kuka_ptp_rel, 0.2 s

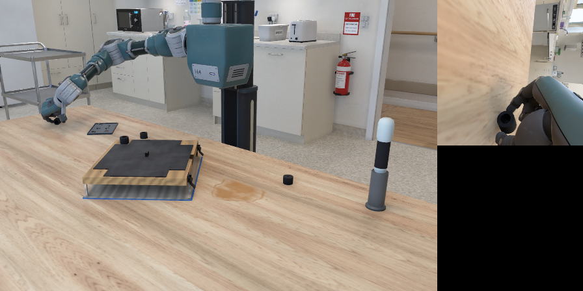R joints 64 73 -87 97 29 -95 60, 436 -540 18, -48 -52 -71, 73 -68 0, 18, tips 15 23 124, 15 70 126, 6 44 74, -10 40 66, -21 39 59. Torso joints 594. Base. Camera 1149 1107 472, -67 -66 -32, -70 71 -1

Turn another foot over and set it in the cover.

GRIP(12.3)
SET_thumb({thumb_x 0.1, thumb_y 0.5, thumb_z -1.0})
SET_index({index_x 0.0, index_y -0.4, index_z -0.9})
